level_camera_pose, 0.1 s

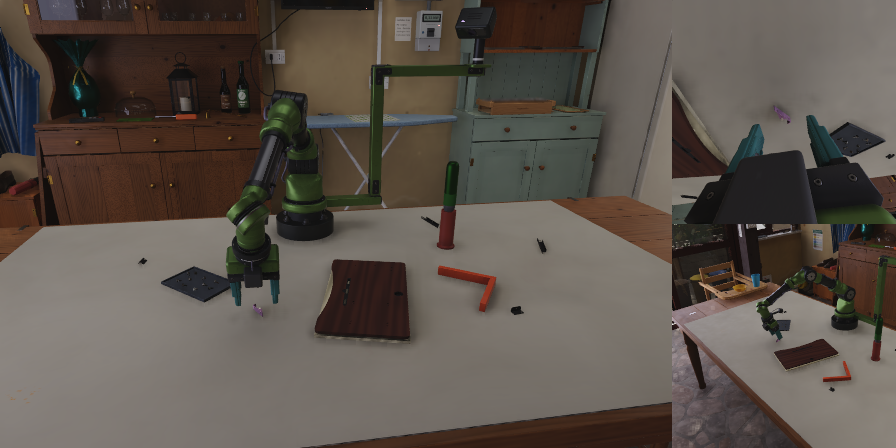R -161 465 799, -6 93 35, -99 -1 -13, 62. Camera 507, 0 36 93, 100 0 0
R460616450494593535401499487062

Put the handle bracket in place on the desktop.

R460616450500595530400499501062
